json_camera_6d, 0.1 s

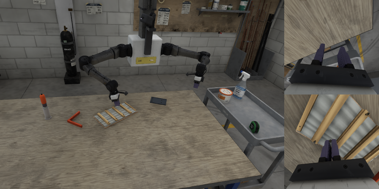R -207 80 1533, 18 87 45, -1 46 -89, 6. L 494 -82 1669, -6 84 54, 45 -46 77, 39. Base. Camera 969, 6 -84 -54
{"right": {"position": [-0.207, 0.080, 1.533], "rotation": [0.984, -0.156, -0.090, -0.008, 0.463, -0.886], "gripper": 0.006}, "left": {"position": [0.494, -0.082, 1.669], "rotation": [-0.891, -0.290, 0.348, 0.449, -0.455, 0.769], "gripper": 0.039}, "base": [0.000, 0.000, 0.000]}

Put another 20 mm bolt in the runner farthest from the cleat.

{"right": {"position": [-0.253, 0.085, 1.513], "rotation": [0.945, -0.149, -0.291, -0.202, 0.433, -0.879], "gripper": 0.000}, "left": {"position": [0.494, -0.081, 1.669], "rotation": [-0.891, -0.291, 0.348, 0.449, -0.456, 0.769], "gripper": 0.039}, "base": [0.000, 0.000, 0.000]}
